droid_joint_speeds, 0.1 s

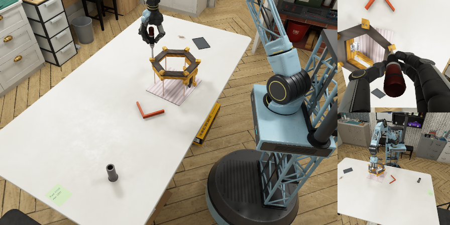R joints 52 39 34 80 -22 64 2, 730 -381 331, 6 0 -100, 96 -28 6, 14, tips 0 -23 174, 30 11 175, 0 14 177, -30 95 176. Torso joints 506. Base. Camera 464 934 1154, 9 -67 -73, -99 -13 0

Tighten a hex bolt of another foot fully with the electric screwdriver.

[0.00, 0.00, 0.00, 0.00, 0.00, 0.00, 0.00, 1.00, 0.000, 0.000, 0.000, 0.000, 0.000, 0.000, 0.000, 0.000, 0.000, 0.000, 0.000, 0.000, 0.000, 0.000, 0.000, 0.00]
